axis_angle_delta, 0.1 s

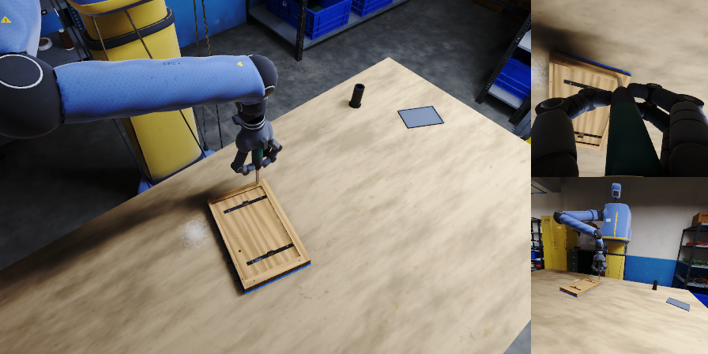R 582 35 125, 1 4 -100, -2 100 4, 18, tips 0 -20 157, 15 20 159, -15 20 158. Base. Camera 1115 -348 954, -47 37 -80, 61 79 1

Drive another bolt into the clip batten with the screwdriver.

position: 0.0 0.0 -0.4; gripper: 0.3; thumb: 0.0 1.3 -0.6; index: 0.0 -1.0 -0.5; middle: 0.0 -1.3 -0.8
base: 0.0 0.0 0.0
